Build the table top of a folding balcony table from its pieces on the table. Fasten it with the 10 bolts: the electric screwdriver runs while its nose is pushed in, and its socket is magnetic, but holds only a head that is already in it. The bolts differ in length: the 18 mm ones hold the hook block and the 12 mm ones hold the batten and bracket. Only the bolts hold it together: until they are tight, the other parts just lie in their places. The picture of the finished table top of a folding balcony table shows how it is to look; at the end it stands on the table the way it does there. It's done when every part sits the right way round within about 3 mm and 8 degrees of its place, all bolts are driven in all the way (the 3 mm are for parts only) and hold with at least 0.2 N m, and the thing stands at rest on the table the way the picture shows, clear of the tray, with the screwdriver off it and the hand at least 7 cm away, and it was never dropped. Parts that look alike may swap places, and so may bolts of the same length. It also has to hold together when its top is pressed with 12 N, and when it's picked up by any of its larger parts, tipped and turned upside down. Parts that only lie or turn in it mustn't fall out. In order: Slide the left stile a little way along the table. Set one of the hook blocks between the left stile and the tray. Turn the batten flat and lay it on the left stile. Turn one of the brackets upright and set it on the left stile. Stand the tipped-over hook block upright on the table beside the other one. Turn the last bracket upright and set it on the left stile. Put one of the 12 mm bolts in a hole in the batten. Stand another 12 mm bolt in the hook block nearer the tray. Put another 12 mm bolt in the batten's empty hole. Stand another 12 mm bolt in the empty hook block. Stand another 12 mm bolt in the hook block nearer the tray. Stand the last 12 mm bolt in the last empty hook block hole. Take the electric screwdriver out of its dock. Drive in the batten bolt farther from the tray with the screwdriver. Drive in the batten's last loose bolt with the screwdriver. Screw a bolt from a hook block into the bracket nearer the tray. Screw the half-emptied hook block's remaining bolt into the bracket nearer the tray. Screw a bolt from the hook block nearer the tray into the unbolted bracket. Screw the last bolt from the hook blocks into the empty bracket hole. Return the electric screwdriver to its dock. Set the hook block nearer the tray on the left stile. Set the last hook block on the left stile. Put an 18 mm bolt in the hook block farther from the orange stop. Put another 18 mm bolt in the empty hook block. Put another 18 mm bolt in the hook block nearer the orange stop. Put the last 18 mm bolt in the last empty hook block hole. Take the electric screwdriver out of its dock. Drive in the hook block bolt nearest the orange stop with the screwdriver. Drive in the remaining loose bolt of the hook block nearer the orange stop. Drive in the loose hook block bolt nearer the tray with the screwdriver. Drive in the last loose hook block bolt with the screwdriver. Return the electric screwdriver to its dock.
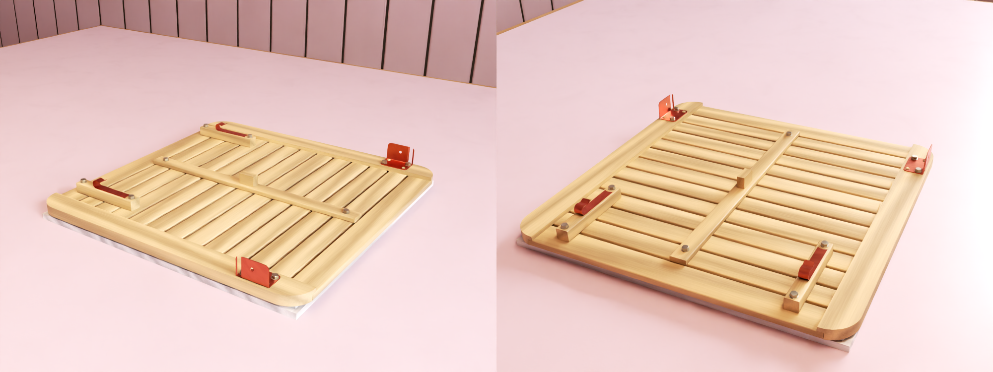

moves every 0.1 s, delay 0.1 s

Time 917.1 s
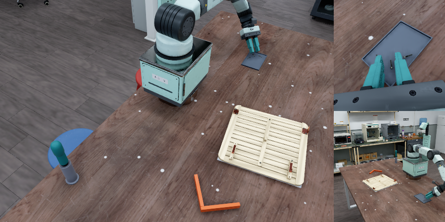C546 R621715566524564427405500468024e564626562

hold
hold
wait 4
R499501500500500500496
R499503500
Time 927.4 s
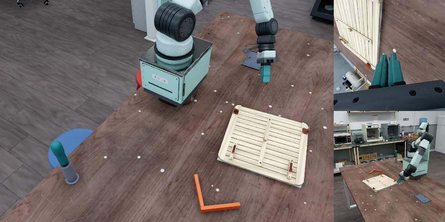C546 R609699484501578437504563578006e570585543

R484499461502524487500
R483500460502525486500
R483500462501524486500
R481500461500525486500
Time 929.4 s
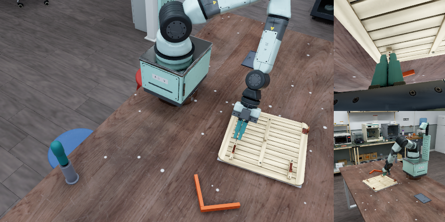C546 R568710417475584451589501455006e594593489

hold
hold
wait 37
R501502500
R501503499
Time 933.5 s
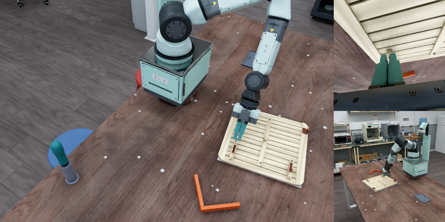C546 R568711416475584451590501455006e594593488

R501504499
R501504500
R500505500
R500505500
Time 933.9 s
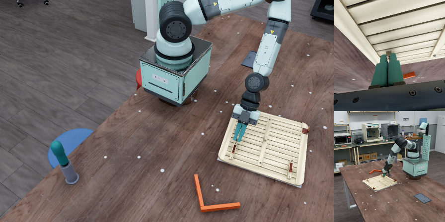C546 R569713416475584451590501455006e594595488

R500505500
R500506500
R500506500
R500504500
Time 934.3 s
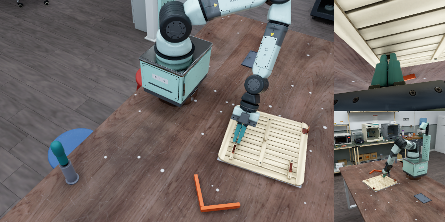C546 R569715416475584451590501456006e595597487

R500502500
hold
R500500500
hold
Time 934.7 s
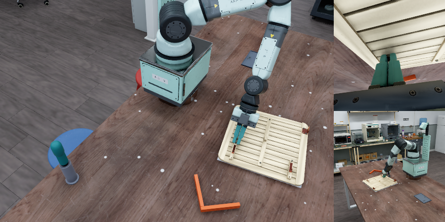C546 R569716416475583451590501455006e595598487

hold
hold
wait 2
R500500500500500500508
hold
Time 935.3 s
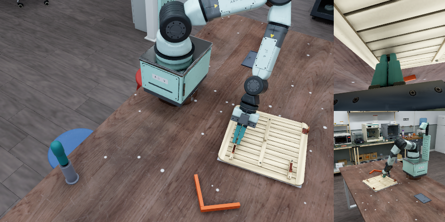C546 R569716416475584451590501456006e595598487

hold
hold
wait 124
R501493501500499500500
R502483502500498501500
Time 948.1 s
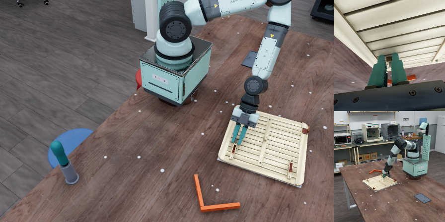C546 R569716416475584451590501456014e595598487

R507478508502492503500
R516479517504482506500
R521483523505475509500
R523487526505473510504
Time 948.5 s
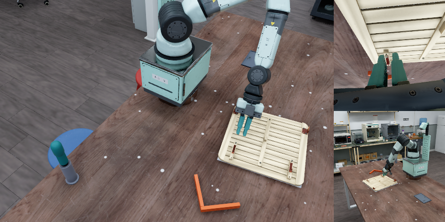C546 R573707421479584450596508474014e592590493

R524491528505472510500
R525493530505471510500
R523494529503472510500
R523495530502471510500
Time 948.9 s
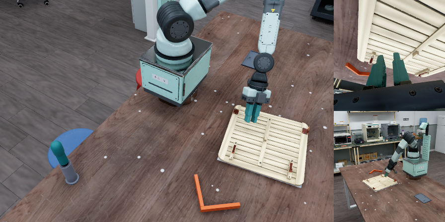C546 R584703433488585449596523517018e588584505

R523496531502471510500
R523497533502471510500
R522497533501472510500
R522498534499472510500
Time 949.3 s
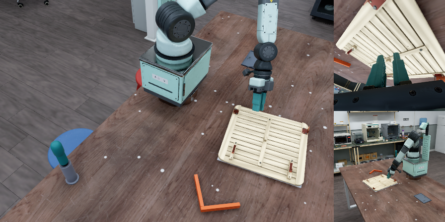C546 R594701447498586449575536556018e583581517

R521498535498471510500
R520498535498471510504
R519498535498472510500
R519499536497473511500
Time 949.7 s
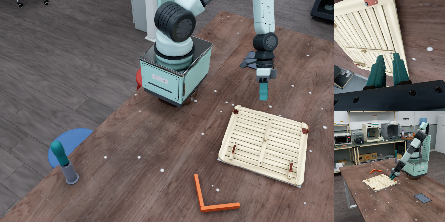C546 R603700462508585447538546580018e577581530

R518500536496473511500
R517501536495473510500
R517501537495472510500
R515500537494473510500
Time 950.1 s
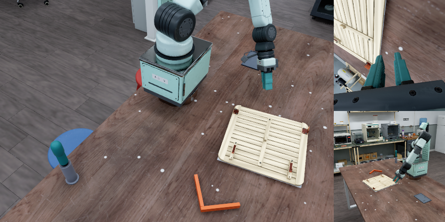C546 R611700478516583447495554584022e571582540

R515500539493473510500
R514501539493474510500
R513501540492473511500
R512501539491474511500
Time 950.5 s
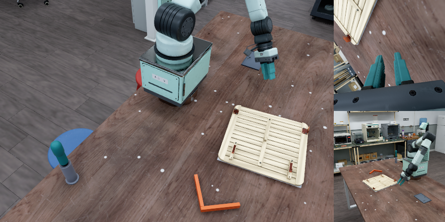C546 R618700495525581447454558567022e565584548

R511502539491475510500e492504509
R511502539490475510504
R510503539490475510500
R509504541489475510500
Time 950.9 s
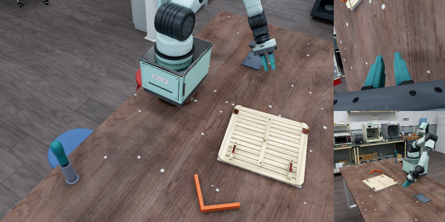C546 R623701512533578446424555534022e561586552

R508504541488475510497
R507503540488476510500
R506504541487476511500
R506505541486476511500
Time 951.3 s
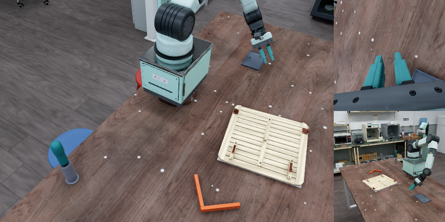C546 R627702530541574446411544493023e559589556

R505506541486477510500
R503508540486478510500
R501509540485478510500
R501510538485479509500
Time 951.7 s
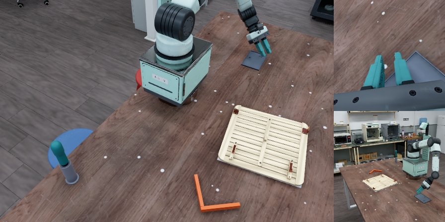C546 R628705548548569446414524455023e559596559

R500513535487481509500
R500515528489484507500
R500516520492489505500
R500516511495494502500
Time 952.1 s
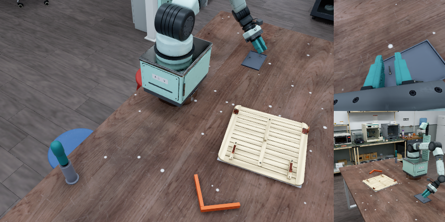C546 R629711562554565447428503431023e559606563

R501512504
R500506501
hold
hold
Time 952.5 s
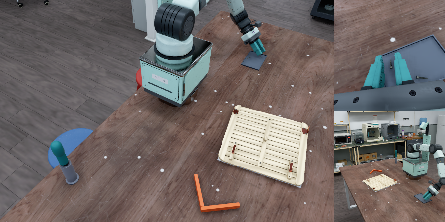C546 R629715564555564446430500429023e559612564

hold
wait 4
R500500500500500501496
R500501500
R500503500
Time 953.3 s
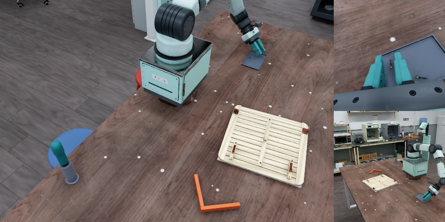C546 R629715564554565446430500429022e559612564

R499505500500501499496
R499505500
R500505500500500500496
R500504500
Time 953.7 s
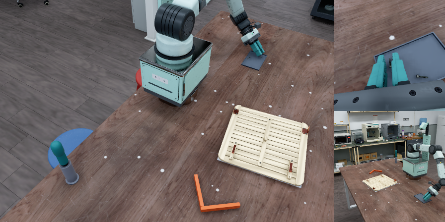C546 R629717564554564446429500429011e559614565

R500504500
R500504501
R500503501
R500500500
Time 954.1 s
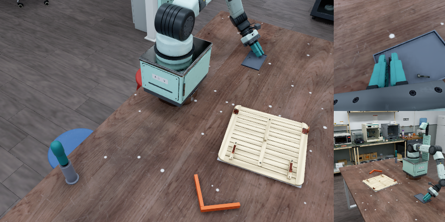C546 R629718564554564446430500429011e559615565

hold
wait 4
R500500500500500500497
hold
hold
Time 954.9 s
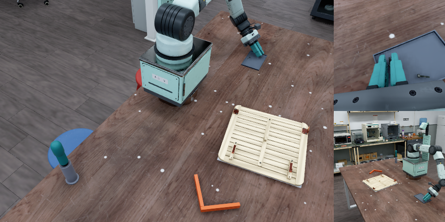C546 R629718564554564446430500429011e559615565

hold
R500500500500500500497
hold
hold
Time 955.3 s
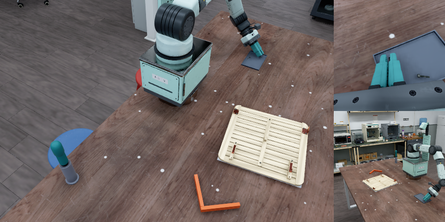C546 R629718564554564446430500429006e559615565

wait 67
R500495499
R500486497501501499500
R502479489503503498500
R504478474507508495500
R505480461511512492500
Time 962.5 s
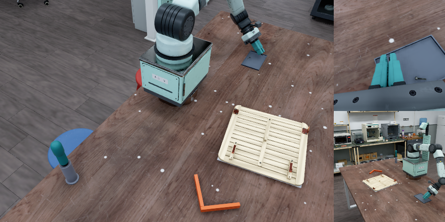C546 R629713562554565446428502430006e559610564

R504484456512513491500
R503486453513514490500
R501489451513515490500
R500490451513516490500
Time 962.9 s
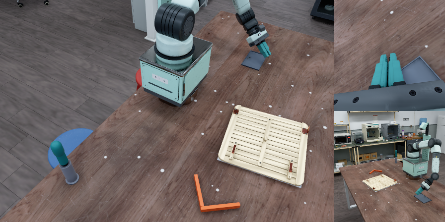C546 R630706543553567448418524448006e558598561

R498492450513516490500
R496493449513516490500
R494494450513516490500
R493495450513516491500
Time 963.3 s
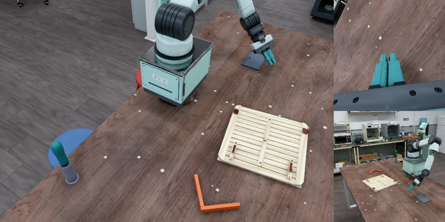C546 R629702522551569449414545474006e555594561

R491495451512516491500
R490495452512516490500
R489496452513516490500e494534513
R488496454512516491500
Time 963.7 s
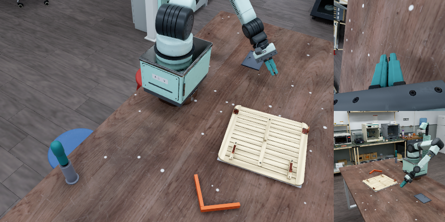C546 R625700500549572450419559505006e550604568

R486496452512517490500
R484497452512517490500e518520494
R483498454512516491500
R482498454512517491500
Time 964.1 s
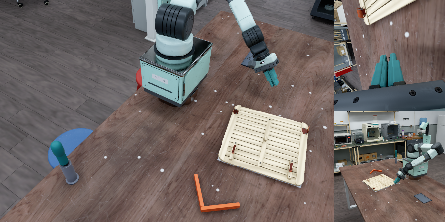C546 R619699479548574452434566536006e554613567

R480498454512517491500e533505478
R478499455512517491500
R477499457512518491500e536501468
R476499457512518491500
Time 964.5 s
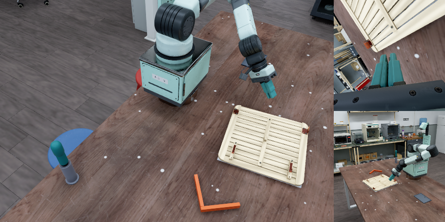C546 R610698459546576454456565562006e568616558

R474500457512518491500e538497456
R473500457513519491500e538496450
R473500459513519491500
R472501461512518491500
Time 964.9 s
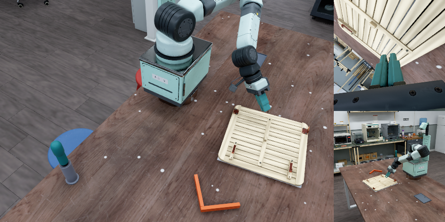C546 R599698441544578455486555582006e585614539

R470502462512519491500e526494438
R469503463512520491500
R468503464512520491500e516494433
R468504465512520492500
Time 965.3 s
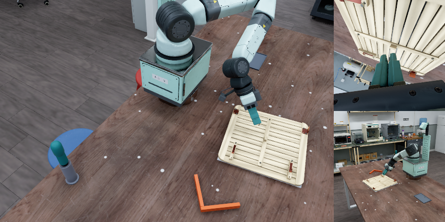C546 R586699424542580457518539590006e596611512

R467506466512520492500e504495431
R467508468512520491500
R466509471511520492500e494499435
R468511474510519493500
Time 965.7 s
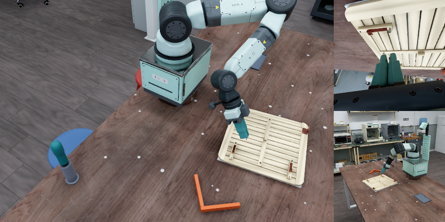C546 R571701410540582459549518585006e598609481

R473515480509516494500e491508452
R482517486506511496500
R490518493503506498500
R496514497
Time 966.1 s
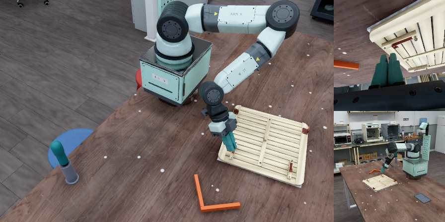C546 R560707401538584461569503573006e594612460

R499507499
hold
hold
hold
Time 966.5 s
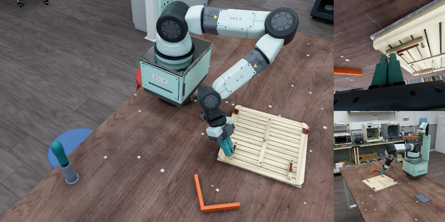C546 R559711400538584460570502571006e594615457

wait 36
R500501500
R501502499
R502503498
R501503499
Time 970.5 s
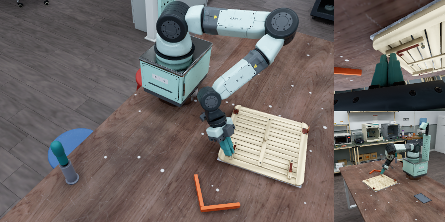C546 R559712400538584460570502571006e594615458

R500504500
R500504500
R500505500
R500505500
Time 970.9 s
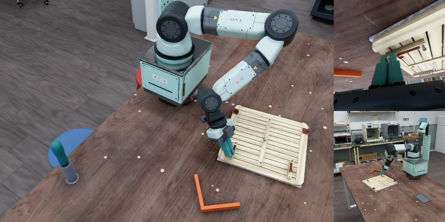C546 R560713400538583460570502571006e594616457

R500505500
hold
hold
hold
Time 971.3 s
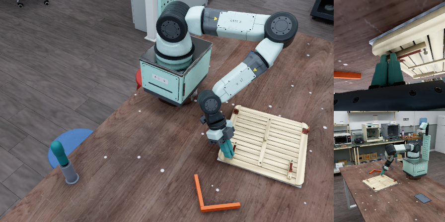C546 R559715400538584460570502571006e594618457

hold
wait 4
R500500500500500500508
hold
hold
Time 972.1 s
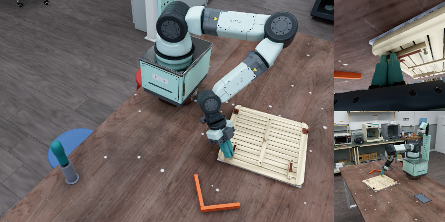C546 R559715400538584460570502571006e594618457

hold
hold
hold
hold
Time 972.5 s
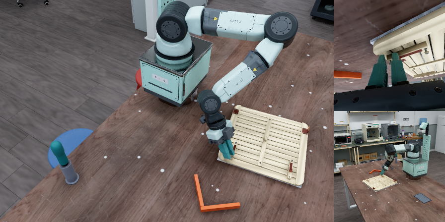C546 R559715400538583460571502571013e594618457

hold
hold
hold
hold
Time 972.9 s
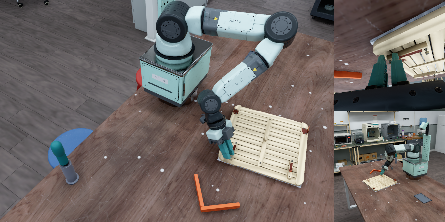C546 R559715400538583460571502571013e594618457

hold
hold
hold
hold
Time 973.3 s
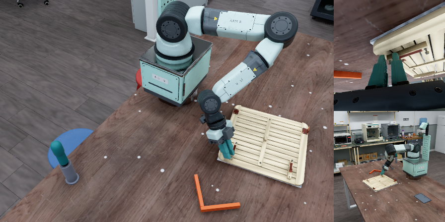C546 R559715400538583460571502571013e594618457

hold
hold
hold
hold
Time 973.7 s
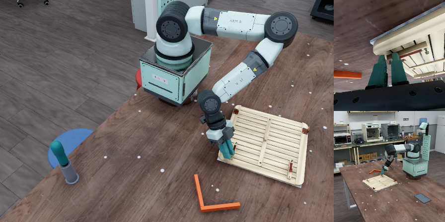C546 R559715400538583460571502571013e594618457

hold
hold
hold
hold
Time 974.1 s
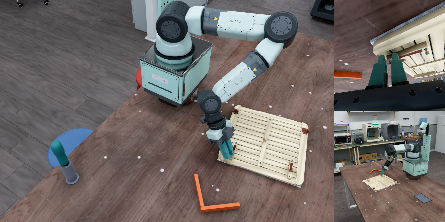C546 R559715400538583460571502571013e594618457

hold
hold
hold
hold
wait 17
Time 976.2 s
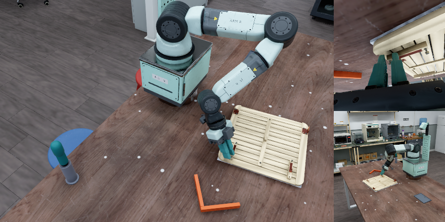C546 R559715400538583460571502571013e594618457

hold
hold
hold
hold
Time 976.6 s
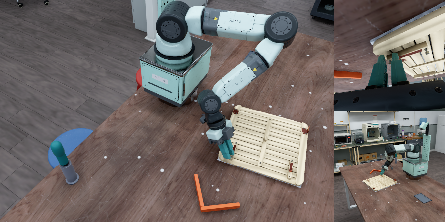C546 R559715400538583460571502571013e594618457

hold
hold
hold
hold
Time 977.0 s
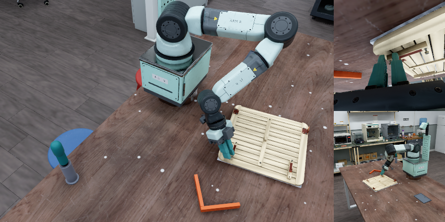C546 R559715400538583460571502571013e594618457

hold
hold
hold
hold
